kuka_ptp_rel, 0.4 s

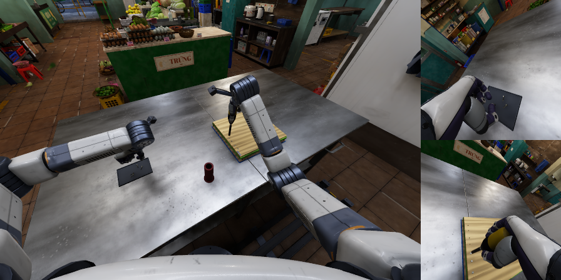R joints 48 5 -26 94 5 -103 36, 644 -98 189, 3 5 -100, 98 -17 2, 27, tips 15 24 124, 24 65 125, 6 66 125, -10 43 56, -22 42 51. L joints 64 54 -79 115 46 -115 134, 478 325 86, 1 1 -100, -19 -98 -1, 3, tips 18 -34 106, 18 -60 108, 7 -44 74, -10 -41 66, -22 -39 60. Torso joints 650. Base. Head 0 48. Camera 130 0 599, 67 0 -74, 0 -100 0

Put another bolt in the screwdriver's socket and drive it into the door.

R: PTP_REL {A1 0.36, A2 -0.09, A3 0.07, A4 -0.07, A5 0.08, A6 -0.32, A7 -0.07}
R: GRIP(11.7)
L: PTP_REL {A1 7.64, A2 -2.80, A3 -10.70, A4 -5.34, A5 11.80, A6 0.44, A7 18.05}
L: GRIP(2.6)
SET_torso({t1 -3.1})
